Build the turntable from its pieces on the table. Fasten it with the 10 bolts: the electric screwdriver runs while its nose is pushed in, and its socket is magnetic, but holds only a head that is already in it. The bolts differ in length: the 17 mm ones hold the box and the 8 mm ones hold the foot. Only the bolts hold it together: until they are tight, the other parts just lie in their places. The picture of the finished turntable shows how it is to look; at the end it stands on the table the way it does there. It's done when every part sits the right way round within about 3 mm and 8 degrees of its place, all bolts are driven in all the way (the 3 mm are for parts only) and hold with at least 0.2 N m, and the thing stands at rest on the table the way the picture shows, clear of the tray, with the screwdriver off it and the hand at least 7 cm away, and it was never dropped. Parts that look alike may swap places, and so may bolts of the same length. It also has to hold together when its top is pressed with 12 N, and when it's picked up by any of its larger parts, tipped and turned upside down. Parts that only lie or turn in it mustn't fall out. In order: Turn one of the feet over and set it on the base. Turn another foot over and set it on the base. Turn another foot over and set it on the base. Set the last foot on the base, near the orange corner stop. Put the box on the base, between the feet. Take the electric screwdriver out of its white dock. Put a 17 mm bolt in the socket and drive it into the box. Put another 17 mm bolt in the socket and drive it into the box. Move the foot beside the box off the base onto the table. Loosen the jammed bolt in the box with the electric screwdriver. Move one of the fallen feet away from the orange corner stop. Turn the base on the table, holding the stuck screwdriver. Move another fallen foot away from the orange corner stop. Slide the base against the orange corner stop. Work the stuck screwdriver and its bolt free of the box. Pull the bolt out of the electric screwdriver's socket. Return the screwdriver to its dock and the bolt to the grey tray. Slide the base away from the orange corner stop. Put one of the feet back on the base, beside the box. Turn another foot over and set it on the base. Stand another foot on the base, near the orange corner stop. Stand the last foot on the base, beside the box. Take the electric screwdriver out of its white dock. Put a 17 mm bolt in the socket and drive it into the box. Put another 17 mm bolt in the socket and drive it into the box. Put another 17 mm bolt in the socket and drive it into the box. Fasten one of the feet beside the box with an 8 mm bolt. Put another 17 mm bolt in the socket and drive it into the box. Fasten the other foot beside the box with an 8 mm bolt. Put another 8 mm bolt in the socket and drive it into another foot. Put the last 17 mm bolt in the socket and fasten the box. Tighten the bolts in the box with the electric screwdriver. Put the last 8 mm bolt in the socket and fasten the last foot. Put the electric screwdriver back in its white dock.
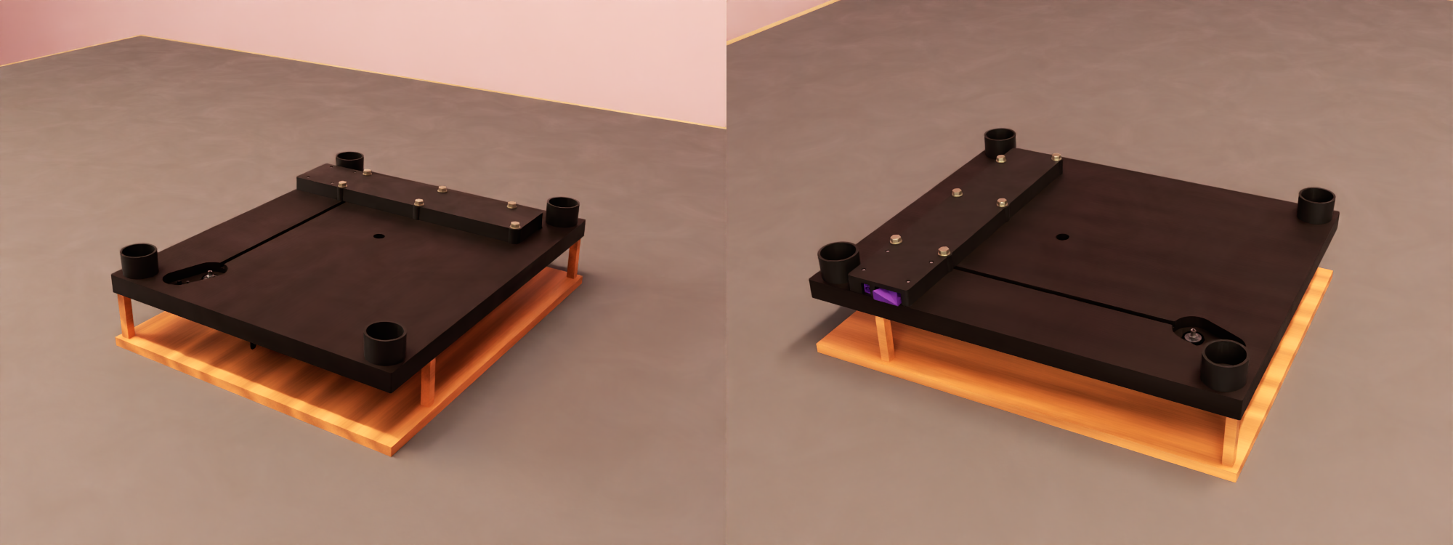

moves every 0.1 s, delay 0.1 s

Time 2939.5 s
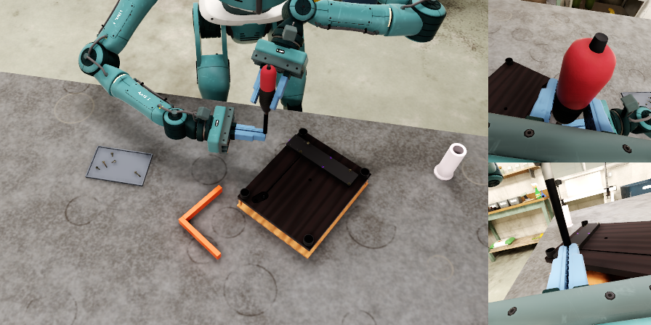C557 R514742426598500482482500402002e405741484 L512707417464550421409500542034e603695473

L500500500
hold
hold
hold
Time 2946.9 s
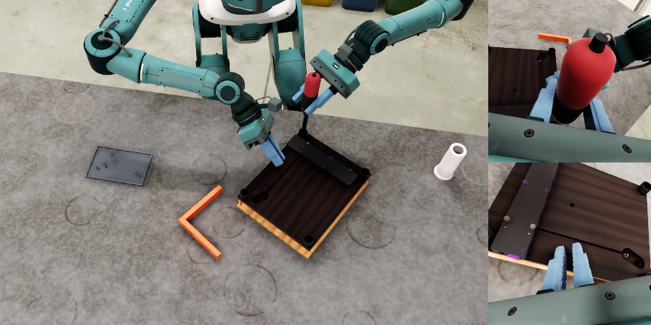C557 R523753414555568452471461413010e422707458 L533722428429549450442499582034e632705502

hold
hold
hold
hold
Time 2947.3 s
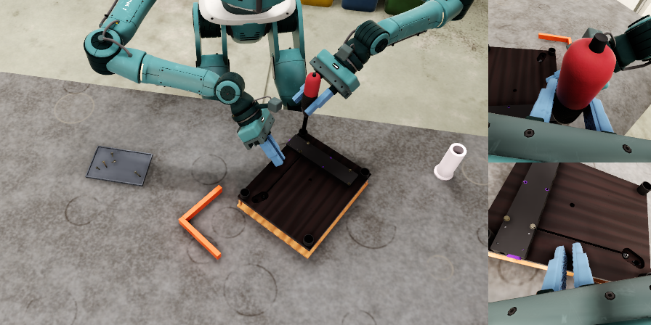C557 R523753414555568452471461413010e422707458 L533722428429549450442499582034e632705502

L499506500
hold
L500506499
hold
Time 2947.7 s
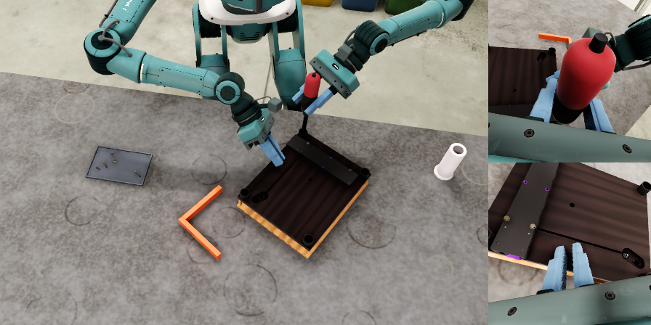C557 R523753414555568452471461413010e422707458 L533722428429550450442499582034e632705502

L500506500
L500506500
hold
hold
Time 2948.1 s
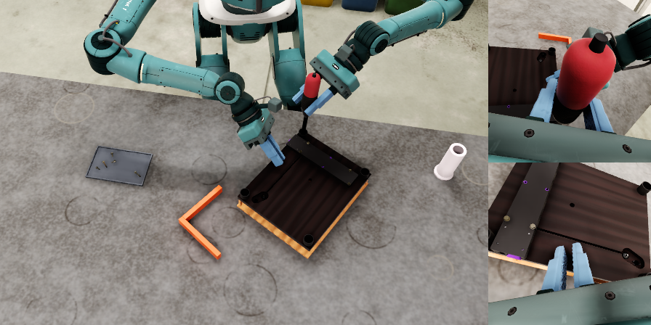C557 R523753414555568452471461413010e422707458 L533722428429549450442499582034e632705502

L500506500
hold
hold
hold
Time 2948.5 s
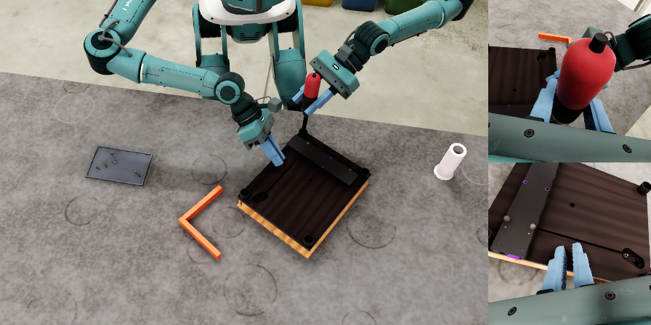C557 R523753414555568452471461413010e422707458 L533722428429549450442499582034e632705502

hold
hold
L500506500
hold
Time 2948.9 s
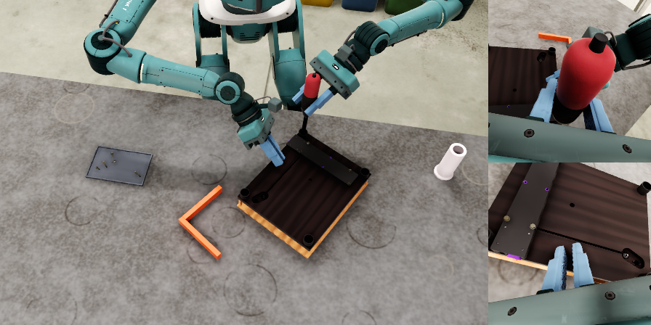C557 R523753414555568452471461413010e422707458 L533722428429549450442499582034e632705502

hold
hold
L500506499
hold
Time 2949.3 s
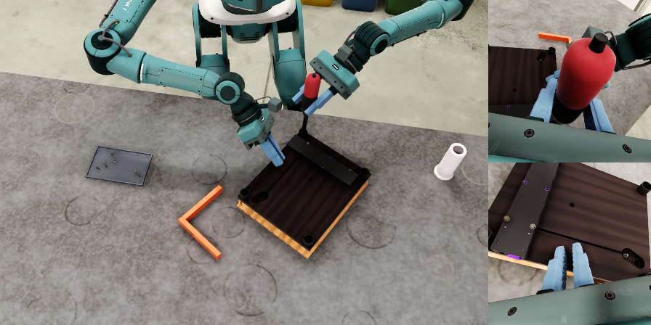C557 R523753414555568452471461413010e422707458 L533723428429549450442499581034e632705502

L499506500
hold
L500506500
hold
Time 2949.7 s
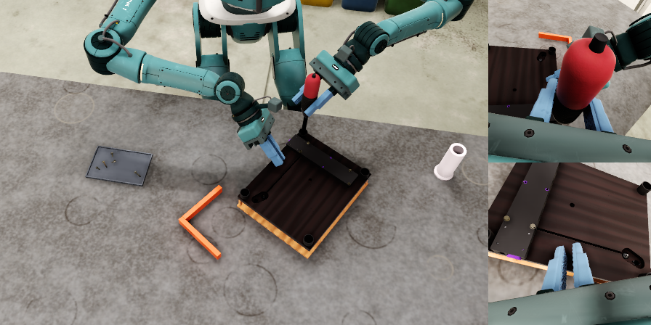C557 R523753414555568452471461413010e422707458 L533723428429549450442499582034e632705502

hold
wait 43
L500504499
L500497499
L500489499e500492498
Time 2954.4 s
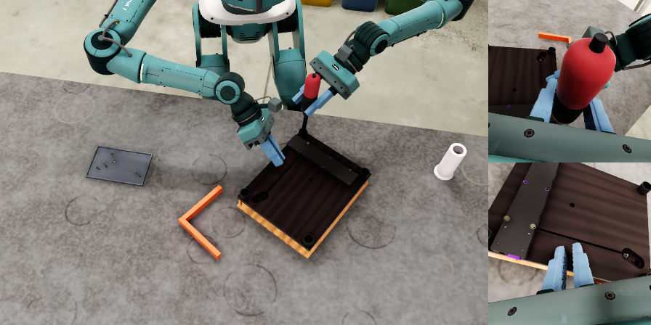C557 R523753414555568452471461413010e422707458 L533722428429550450442499582034e632705502

L500482500
R499503500 L500475500
R497494501 L500474500
R493485503501502500503 L500473500
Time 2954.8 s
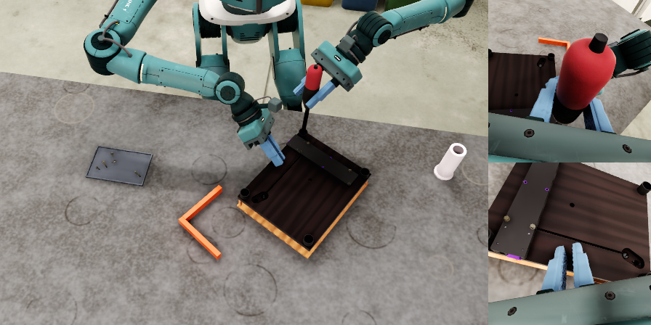C557 R523752414554569452471461412011e422707458 L533714428429550451442499582034e632702501

R485481505503507497503 L500476501
R478486505507513493496 L501482501499500500500
R475493501510520490500 L500491500
R475499498512524488500e484507510
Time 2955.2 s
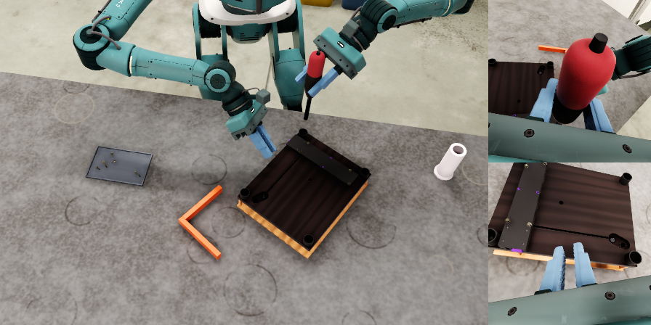C557 R515745415551569448451473417008e414706461 L533705428429550450442499582034e632698500

R476501497512526488500
R475502497512527488500
R474503498512527487500
R474503498512526487500
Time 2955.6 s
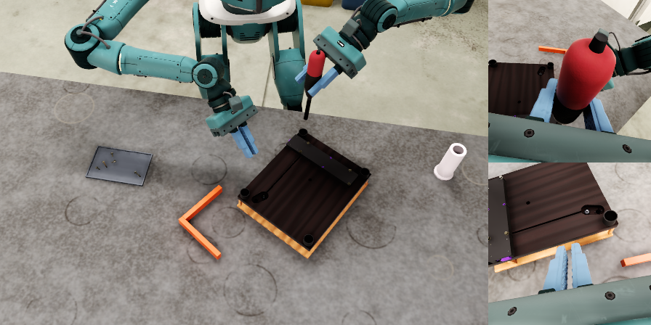C557 R504746414542570442419499441008e408710466 L533705428429550450442499582034e632698500

R474503497513526487500e488504509
R474503497513526487500
R474503498512526487500
R474504498512527488500
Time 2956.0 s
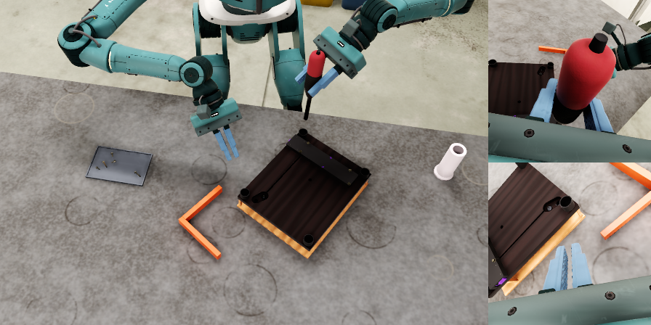C557 R494747413534573441406522474008e404711469 L533705428429550450442499582034e632698500

R475504498513526488500
R475504499513526487500
R474503499512526488500
R474503499512526488500e491498508
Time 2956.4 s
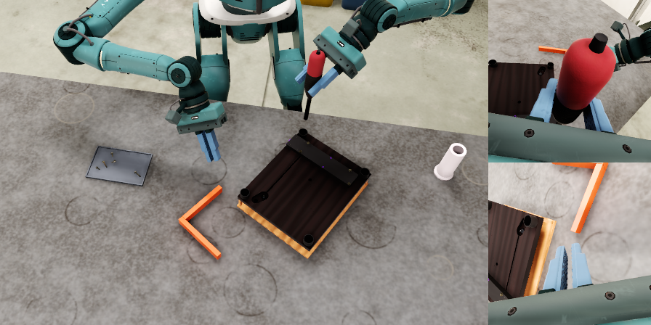C557 R482748412524579444412543523008e399714474 L533705428429550450442499582034e632698500

R474502499512526487500
R474502499512526487500
R474503499513526488500
R474503499513526488500
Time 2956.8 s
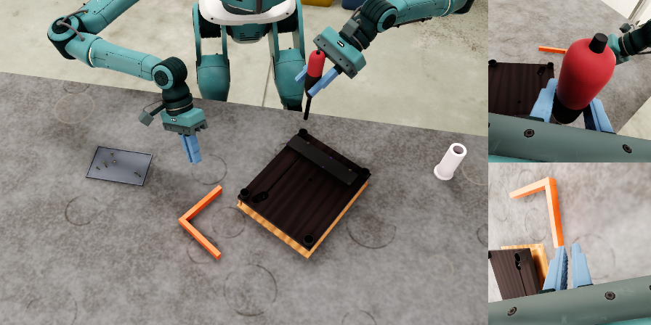C557 R472749411520584450435550557008e396713477 L533705428429550450442499582034e632698500

R474503499512526488500
R475503500512526487500
R475503500513527487500
R476502500513526488500
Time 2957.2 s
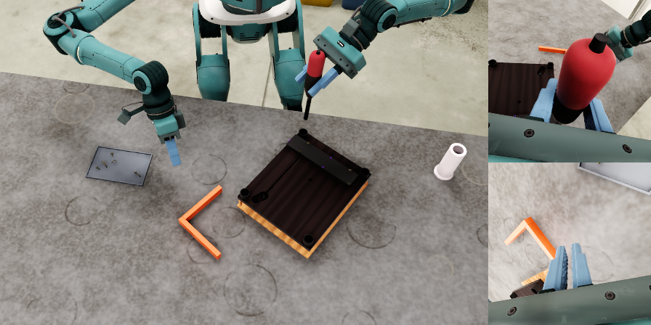C557 R459750410518590460480543588008e392713482 L533705428429550450442499582034e632698500

R476503500512526488500
R476503500512526488500e492495509
R476502500512526487500
R477501500512526487500
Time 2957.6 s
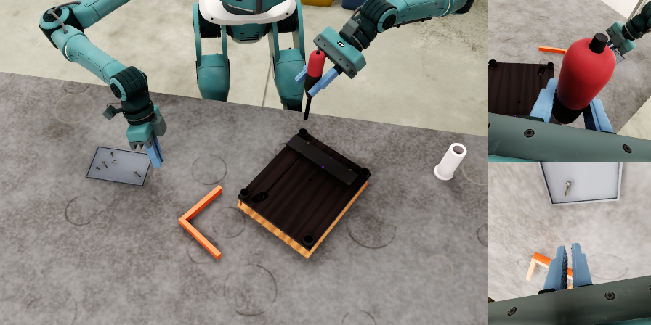C557 R448751410522593470523525594008e389712486 L533705428429550450442499582034e632698500

R476502500513526487500
R478504500512524488500
R482510500510520490500
R487516500507515493500
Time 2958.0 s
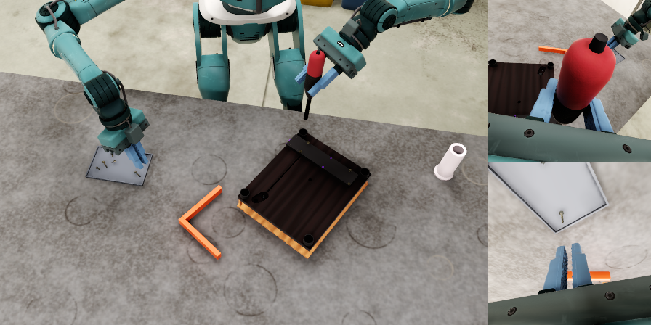C557 R439753410529593476555504583008e387712489 L533705428429550450442499582034e632698500

R492520501504508497500
R497519501501503499500
R499512500
hold
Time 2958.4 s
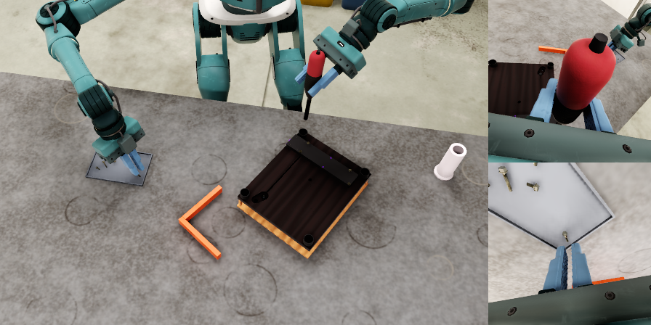C557 R436761410531593478564497576008e386714491 L533705428429550450442499582034e632698500

hold
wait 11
R501502500
R501505500
R500506500
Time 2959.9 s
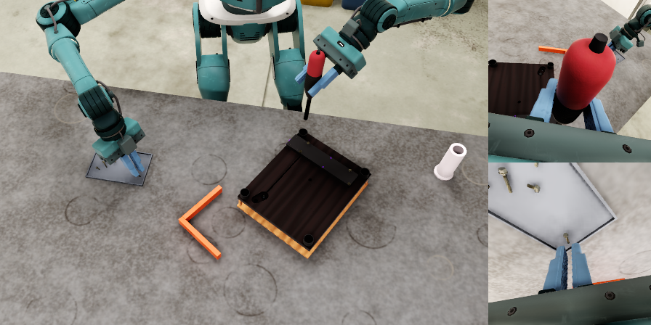C557 R436762410531593478564497577008e386714491 L533705428429550450442499582034e632698500

R500506499
R500505499
R500505499
hold
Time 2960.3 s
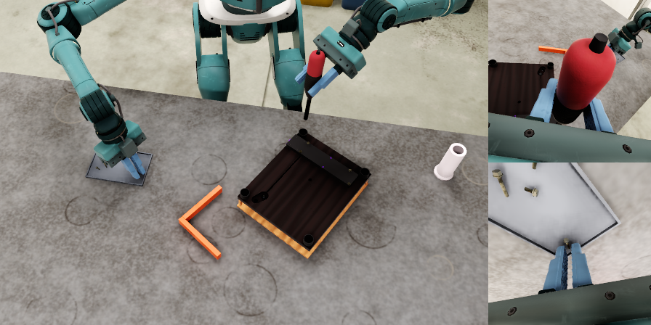C557 R436764409531593478564497577008e386715491 L533705428429550450442499582034e632698500

R501502500
hold
hold
R500501500500500500492
hold
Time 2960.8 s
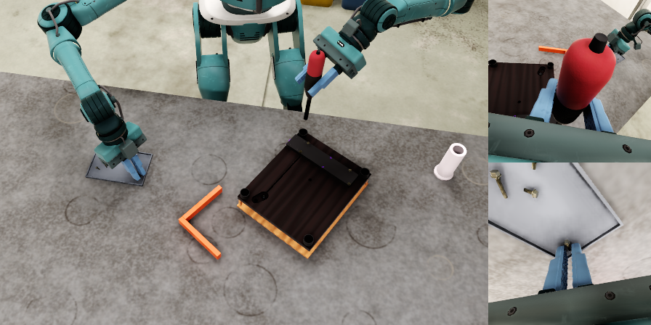C557 R436765409530593478564497576008e386715490 L533705428429550450442499582034e632698500

hold
hold
hold
hold
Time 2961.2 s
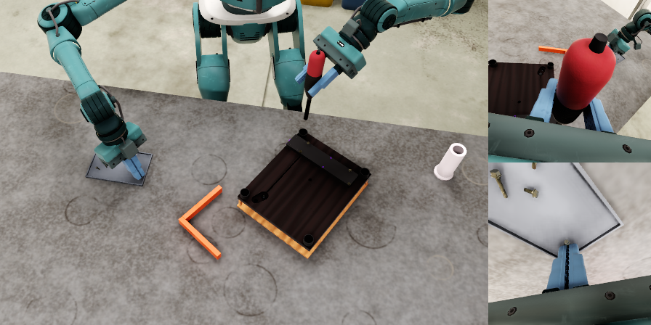C557 R436765409530593478564497576002e386715490 L533705428429550450442499582034e632698500

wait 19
R500499501
R500489501
R502478501499498501500
R509475503497492506500
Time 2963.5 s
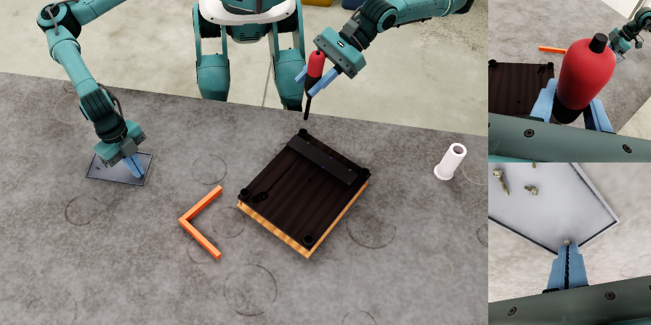C557 R436760409530593478563498577002e386714490 L533705428429550450442499582034e632698500

R518480505494486512500
R526487505491481517500
R530492506490478519500
R531495506489477520500
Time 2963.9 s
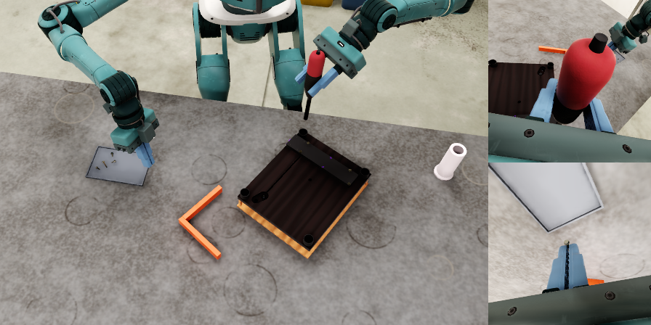C557 R447753412515595472538520590002e390713485 L533705428429550450442499582034e632698500

R532496507489476520500
R533495507489476520500e517499479
R533494507489476520500
R535494506489476521500
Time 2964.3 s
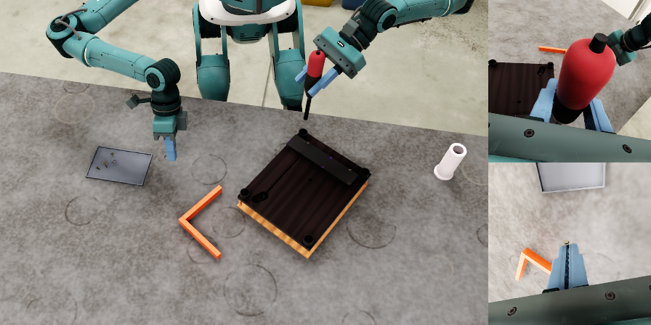C557 R462751415498591459494541591002e397713475 L533705428429550450442499582034e631698500

R535494506489477520500 L499498500
R535494506489477520500 L491496497
R534493506489476520500 L480493492e487492481
R534492507489476520500 L467490488
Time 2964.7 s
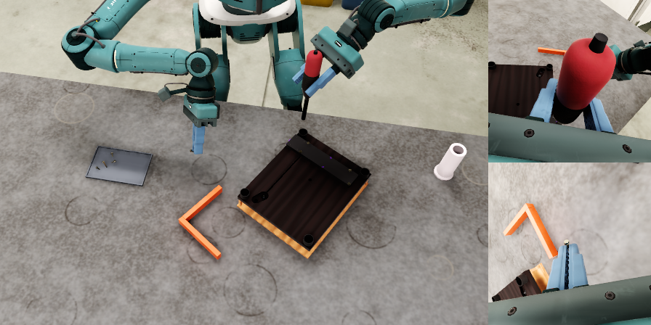C557 R478748418489580441449546573002e409713466 L529704427429550451442499582034e629697496

R535492507490477520500e529491482 L459487486
R535493506490477520500 L458486485
R537493506489476520500e531478482 L462488486
R537493507489476520500e532468483 L475499491
